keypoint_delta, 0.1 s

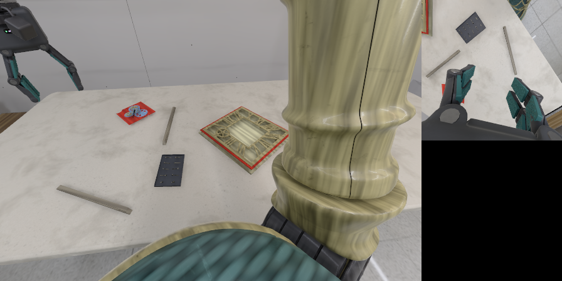R -376 177 360, 0 100 0, -78 0 -62, 76. Base. Head -37 45. Camera 1281, 0 71 71, 100 0 0

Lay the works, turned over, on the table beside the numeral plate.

R493529544499499501501499499 B500500500
